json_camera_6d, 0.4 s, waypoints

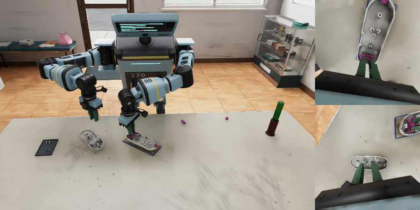R -325 66 1125, 2 84 55, 85 27 -45, 21. L -134 136 1136, 4 80 59, -51 53 -68, 11. Camera 785, 0 -84 -54
{"right": {"position": [-0.325, 0.066, 1.125], "rotation": [0.525, -0.474, 0.707, 0.851, 0.275, -0.447], "gripper": 0.021}, "left": {"position": [-0.134, 0.136, 1.136], "rotation": [0.858, 0.277, -0.434, -0.513, 0.528, -0.677], "gripper": 0.011}}

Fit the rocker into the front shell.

{"right": {"position": [-0.325, 0.067, 1.125], "rotation": [0.524, -0.465, 0.714, 0.852, 0.271, -0.449], "gripper": 0.021}, "left": {"position": [-0.134, 0.139, 1.139], "rotation": [0.850, 0.286, -0.442, -0.525, 0.523, -0.671], "gripper": 0.000}}
